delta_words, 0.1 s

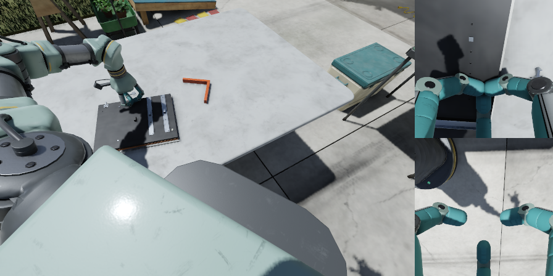R 479 343 71, 0 100 0, 100 0 -7, 43, tips 0 -30 133, 26 15 133, -25 14 133. L -324 590 542, 0 100 -1, -74 0 67, 0, tips 0 8 132, 7 -4 132, -7 -4 132. Base. Head 30 59. Camera 1373, 0 85 52, 100 0 0

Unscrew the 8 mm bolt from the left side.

R right 0 open 1t500500500i500500500m500500500 L right 0 ccw 2 close 1t500498498i496503496m505503497 E499500
